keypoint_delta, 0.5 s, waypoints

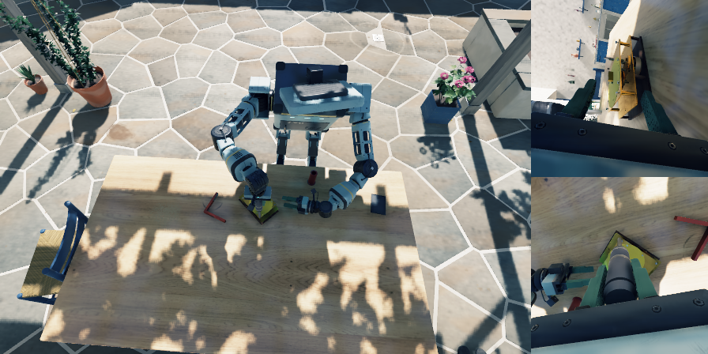R -27 1167 544, 1 100 1, -100 1 6, 34. L 109 1349 635, -94 17 28, 16 99 -5, 66. Base. Camera 2187, 0 86 50, 100 0 0

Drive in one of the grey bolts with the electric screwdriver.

R497500505490500501510500499 L500500500 B500500500
